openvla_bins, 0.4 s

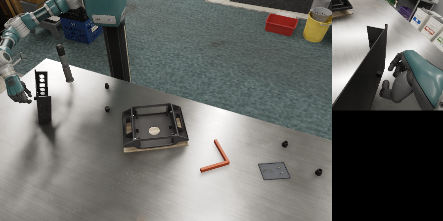R -651 -51 1340, 31 64 71, 35 62 -71, 13, tips 17 27 107, 17 67 108, 6 44 74, -10 40 66, -21 39 60. Base. Camera 1010, 1 -70 -71

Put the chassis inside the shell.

141 125 134 128 128 128 35 128 128 128 128 128 128 128 128 128 128 128 128 128 128 128 128 128 128
